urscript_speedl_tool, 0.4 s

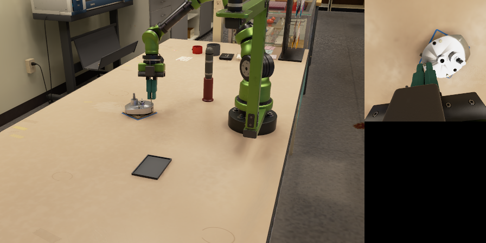R -114 507 1363, -1 97 -23, -99 1 11, 6. Camera 576, 0 41 91, 100 0 0

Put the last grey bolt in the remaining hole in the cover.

speedl(in_tool([-0.022, 0.001, 0.002, -0.01, 0.57, 0.01]), a=5)
rq_move(244)
